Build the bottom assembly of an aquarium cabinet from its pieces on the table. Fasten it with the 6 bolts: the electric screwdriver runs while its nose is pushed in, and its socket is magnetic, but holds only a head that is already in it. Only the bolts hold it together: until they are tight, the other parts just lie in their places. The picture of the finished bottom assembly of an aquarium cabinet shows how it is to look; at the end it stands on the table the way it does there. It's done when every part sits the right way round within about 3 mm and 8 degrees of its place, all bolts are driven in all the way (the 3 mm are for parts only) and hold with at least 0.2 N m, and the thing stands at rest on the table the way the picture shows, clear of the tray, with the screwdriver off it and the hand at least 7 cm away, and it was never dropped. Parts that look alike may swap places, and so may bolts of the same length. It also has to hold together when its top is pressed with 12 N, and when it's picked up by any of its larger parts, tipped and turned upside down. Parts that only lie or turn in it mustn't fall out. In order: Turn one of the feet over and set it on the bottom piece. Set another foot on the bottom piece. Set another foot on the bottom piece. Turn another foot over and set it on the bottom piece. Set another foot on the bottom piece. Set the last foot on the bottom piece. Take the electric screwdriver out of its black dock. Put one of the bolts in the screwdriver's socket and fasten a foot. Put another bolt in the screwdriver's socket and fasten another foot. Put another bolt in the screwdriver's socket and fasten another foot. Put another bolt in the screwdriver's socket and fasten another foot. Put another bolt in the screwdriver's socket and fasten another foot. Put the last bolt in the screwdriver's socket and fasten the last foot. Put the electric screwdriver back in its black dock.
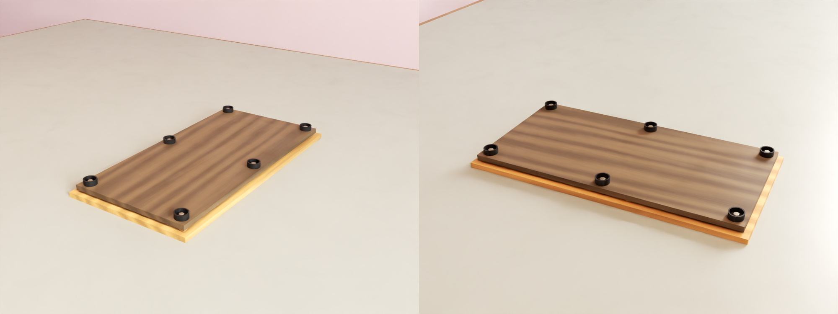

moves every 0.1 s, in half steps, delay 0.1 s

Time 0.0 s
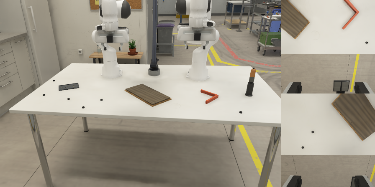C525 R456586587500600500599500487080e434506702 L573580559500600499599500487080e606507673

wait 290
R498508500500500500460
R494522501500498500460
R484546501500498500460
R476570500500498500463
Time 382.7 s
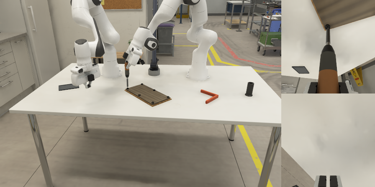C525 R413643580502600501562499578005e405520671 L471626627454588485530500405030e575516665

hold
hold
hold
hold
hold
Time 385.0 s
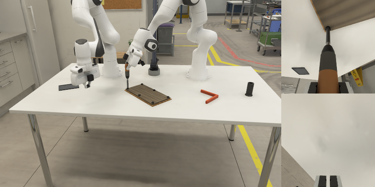C525 R412643580500600500562500578005e405519672 L471629627454588485530500405030e574517665

L500500500
L500500500
hold
L500502500
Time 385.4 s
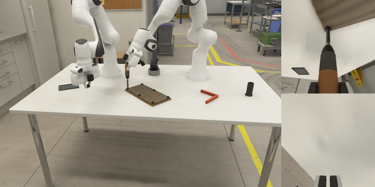C525 R413643580500600500562500578005e405519672 L471629627454588485530500405030e574517665

hold
hold
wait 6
L500500500
L500502500
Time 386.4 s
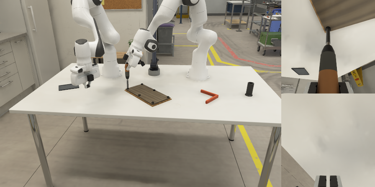C525 R413643580500600500562500578005e405519672 L471629627454588485530500405030e574517665

L498502498
hold
L502500498
L504500499
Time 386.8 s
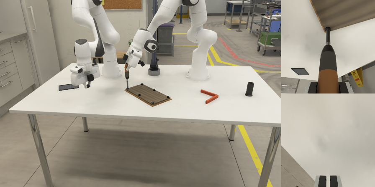C525 R413643580500600500562500578005e405519672 L471630627454588485530500405030e573517664

L505500503
hold
L501500504
L496502503
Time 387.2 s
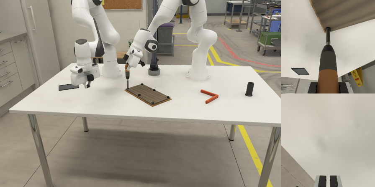C525 R412643580500600500562500578005e405519672 L471630627454588485530499405030e574517665

hold
L496502499
L500502498
L502502498
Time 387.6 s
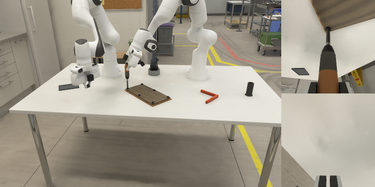C525 R413643580500600500562500578005e405519672 L470630627454588485530499405030e573517665

hold
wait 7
L502500500
hold
L504500497
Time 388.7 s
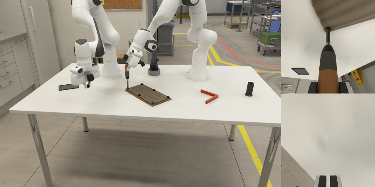C525 R413643580500600500562500578005e405519672 L471630627454587485530500405030e573517664

hold
hold
L500500500
hold
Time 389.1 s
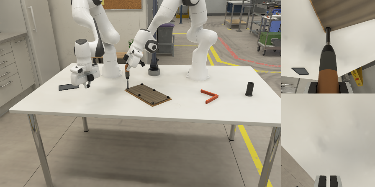C525 R412643580500600500562500578005e405519672 L471630627453587486530500405030e574517664

L500500500
hold
hold
hold
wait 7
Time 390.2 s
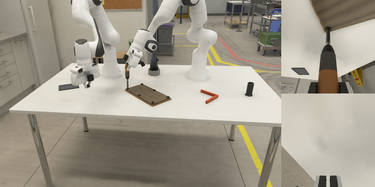C525 R413643580500600500562500578005e405519672 L471630627454587485530500405030e573517664

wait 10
R504502497502494500500 L500504500
R509502492504488497500 L500506500
R516502487506478497500
R521504484506470497500 L502508500
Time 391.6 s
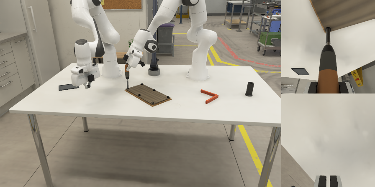C525 R414643579501600502557498582005e405520671 L471630627454587485530500405030e573518664

R525504481507464495500
R527504483507462495500e478522482 L502510500
R527502483507462495500
R528502485507464495500 L500508500
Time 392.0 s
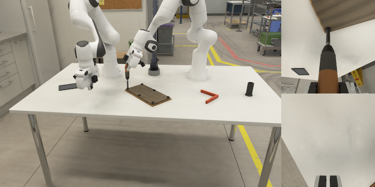C525 R419644575503600507533492594005e401524667 L471631627454587485530500405030e573518664

R528502487507464493500
R528504489507464493500
R529504491507464493500
R529504495507464493500
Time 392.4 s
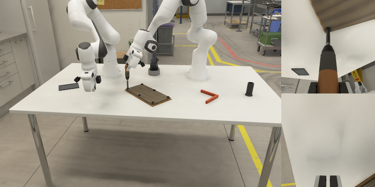C525 R425644572505599514506486599005e398528663 L471631627454588485530500405030e573518664

R528504499506464491500
R529504501506464491500
R529502503506464491500
R530504507506464489500
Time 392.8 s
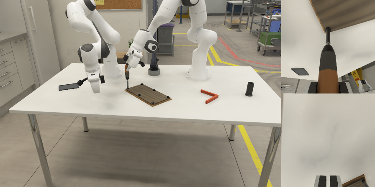C525 R431645572507598520478482596005e397532659 L471631627454588485530500405030e573518664

R528504509506466489500 L502506500
R529504513506466489500
R529502515506464487500
R528504517506464487500e485518495
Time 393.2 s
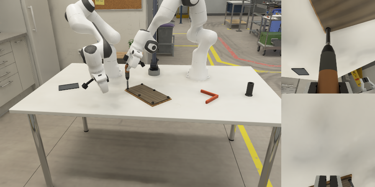C525 R437646574509596527451481585005e395535657 L471631627454587485530500405030e573518664

R526504520506466487500
R526504522505466485500
R527502525505466485500
R526504528505466485500
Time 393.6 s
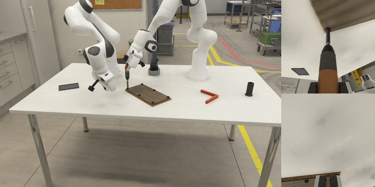C525 R443646578511594533429484568005e393538656 L471631627454587485530500405030e573518664

R524502530505466485500
R526504532503466483500
R539506533503468483500
R556506530505468485500
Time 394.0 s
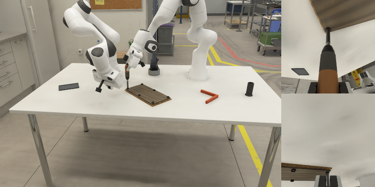C525 R449647585512592538412492547005e390540656 L471631627454587485530500405030e573518664

R581508518506474487500
R599512508504480489500
R609516498
R610516492500496498500e546536451
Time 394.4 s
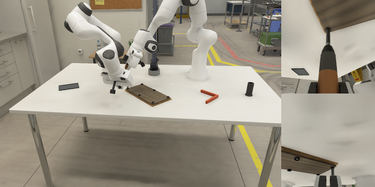C525 R467649588513589543405499531005e393545650 L471631627454587485530500405030e573518664

R610514488
R607514486
R610514488
R608520488
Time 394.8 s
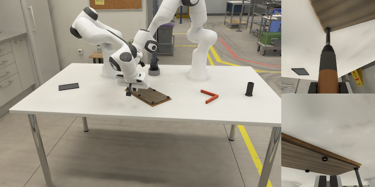C525 R490652586513589544405499530005e404552640 L471631627454587485530500405030e573518664

R586534490
R557546491
R528544495
R510532498
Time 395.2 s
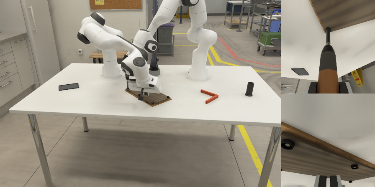C525 R506660584513589544405499530005e417560633 L471631627454587485530500405030e573518664

R498518498
hold
R500500500
hold
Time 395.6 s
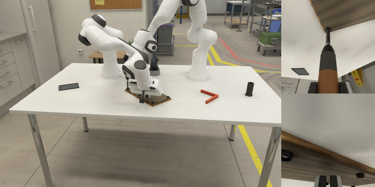C525 R507663584513589543405500530005e418563631 L471631627454587485530500405030e573518664

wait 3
R500504500 L502508500
R500510500 L502510500
R500512500 L502512500
R500510500
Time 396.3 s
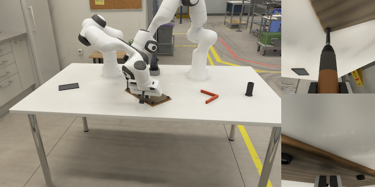C525 R506664584513589543405500530005e418563631 L471631627454587485530500405030e573518664

R500506500 L502510500
R500506500
hold
hold
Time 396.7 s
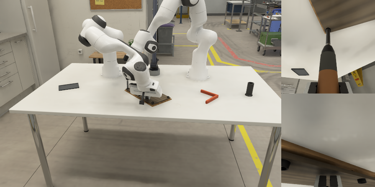C525 R506666584513589543405500530005e419564631 L471631627454587485530500405030e573518664

R500502500
hold
R500504500
hold
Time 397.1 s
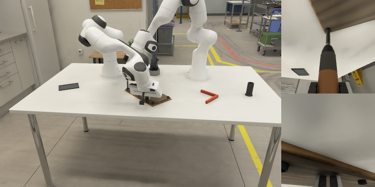C525 R507666584513589543405500530005e419565631 L471631627454587485530500405030e573518664

R498504500
R500506500
R500508500
R500512500
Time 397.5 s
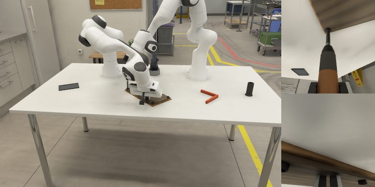C525 R507666584513589543405500530005e419565631 L471631627454587485530500405030e573518664

R498514500
hold
L500506500
L502502500
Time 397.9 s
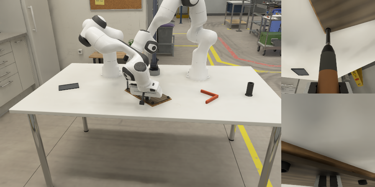C525 R507666584513589543405500530005e419565631 L471631627454587485530500405030e573518664

L502494500
L502490500
L500480500
L500468500
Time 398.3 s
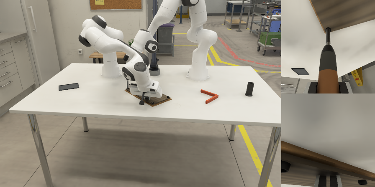C525 R507666584513589543405500530005e419565631 L471630627453587485530500405030e573518664

L500472500
hold
L500498500
hold
hold
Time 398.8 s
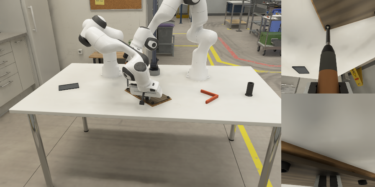C525 R507666584513589543405500530005e419565631 L471626627454588485530500405030e576516666

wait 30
R498512502
R498498500
R496480499500502502540
R485450486499510504540
R474426472498520511540e483456517 L500496500
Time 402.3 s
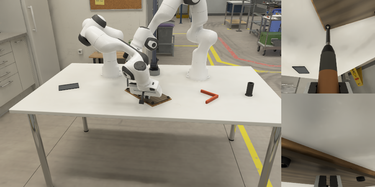C525 R506663584513589543405499531012e419564631 L471626627454588485530500405030e576516666

R462424460497530515540 L502482500
R459432457495534515500 L505468495
R455442457495534517500 L525456473500498500500
R456450459497534517500 L551456446500496500500
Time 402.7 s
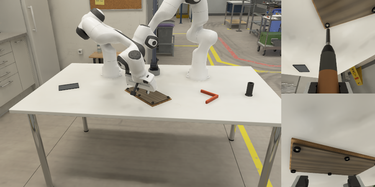C525 R498648575512592537415491552059e416554636 L472622626454588485530499405030e578515667

R455458464497534515500 L568458428502494500500
R449466467495534515500 L574466425502494500500
R448474471495534515500 L575468423500494500500
R449480477495534515500 L577470423500494498500
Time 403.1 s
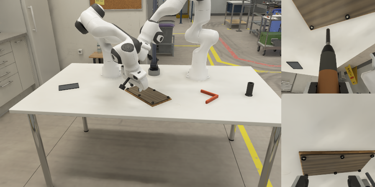C525 R488640568510595531433484572059e415546640 L486614612454587484533500406030e588510669

R446488482494534513500 L579468422500494498500
R442490484492536512500 L581468422500494498500
R441494487494536511500 L584472427500494498500
R442496493494534511500 L587472431500494498500
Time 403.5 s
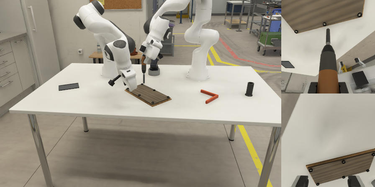C525 R476637564508597524456482588059e413540644 L503608595455588482537499407030e594508674

R439500499494536511500 L590474435502492500500
R440500503492536512500e485472529 L592476436502492500500
R439502509492536510500 L595482442500494500500
R439504513494536509500 L598484445500494500500
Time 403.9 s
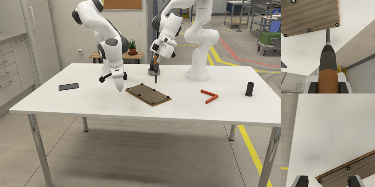C525 R463637564506598517483484597059e411535650 L522603582456588480541500409030e599507677

R441506519493536507500 L601486451500494498500
R442508525493536507500 L603486454500494498500
R440508529493536507500 L604490458500494500500e525498505
R443508531493536505500 L607492462500492500500
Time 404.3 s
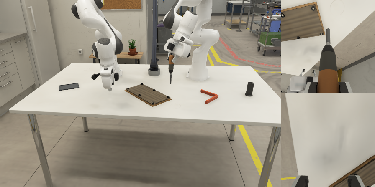C525 R451639568504599510511489599059e409528657 L543600571458588479544499410030e604506679

R443510533491536506500 L608494468
R443510535491536506500 L609494472500494498500
R449508534493532505500 L612496477500492500500
R455506531495528505500 L611496483500492500500
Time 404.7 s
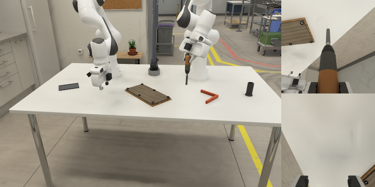C525 R439641575502600503537496593059e410521665 L566599565459588477548499412030e608506680

R468504522496520503500 L612498489500494500500
R480504514498512500500 L611498496500494498500
R493502507 L612498500500492500500
R496500503500502502500 L611500504502492500500
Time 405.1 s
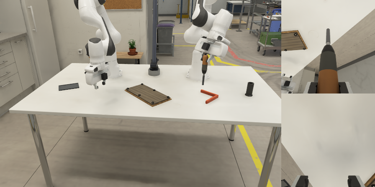C525 R433642580501600500549499587059e412518670 L593599563460588474553499415030e613506683

L610502512502494500500
L609502516500494498500
L608504525500492500500
L606508533500492500500
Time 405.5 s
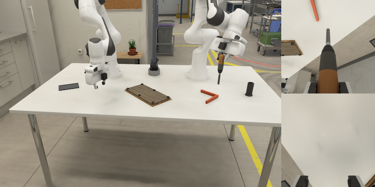C525 R432641580500600500550500587059e412518670 L617600566461588473557500418030e616506686

L603508540500492500500
L601508542500494500500
L600508546500494500500
L599512551500492500500
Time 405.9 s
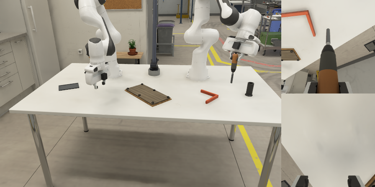C525 R432641580500600501550500587059e412518670 L636601574462588471560499420030e618506689

L596512555502492500500
L596512557502494500500
L594512558500494500500
L594512556500492500500
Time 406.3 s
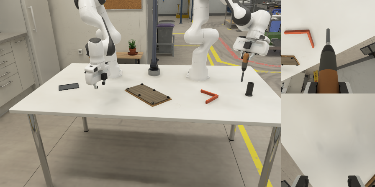C525 R432641580500600501550500587059e412518670 L656604586463588469564500423030e619507693

L583512554500492500500
L570510548
L549508536500496500500
L532504520
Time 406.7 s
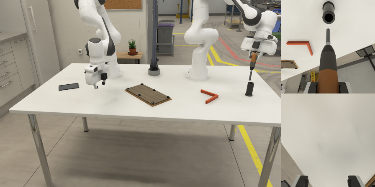C525 R432641580500600500550500587059e412518670 L673607597464587467567499426030e621507694

L516502509502498498500
hold
L500498500
hold
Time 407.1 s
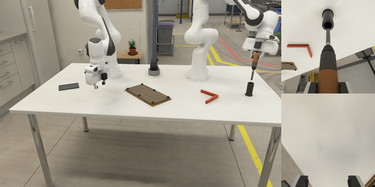C525 R432641580500600501550500587059e412518670 L676607599465588467568499427030e621507693

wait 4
L500500500
L500514500
L500532502
L500552502
L502566502
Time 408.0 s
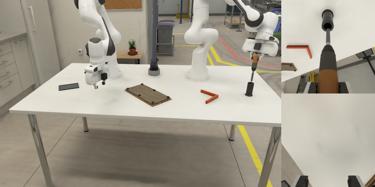C525 R432641580500600501550500587059e412518670 L676610599465588467568499427030e622507691

L500574502
L502572502
L502556500
L500538500
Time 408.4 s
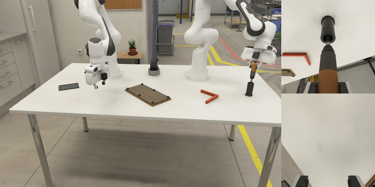C525 R432641580500600501550500587059e412518670 L676625599465588467568499427030e624507678

L502520502
L500512502
L500506500
L500506500
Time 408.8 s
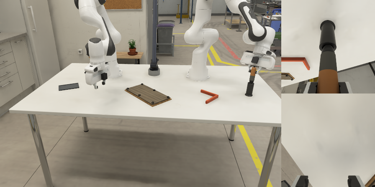C525 R432641580500600501550500587059e412518670 L676631599466588467568499427030e625508671

L500504500
L500502500
L500502500
hold
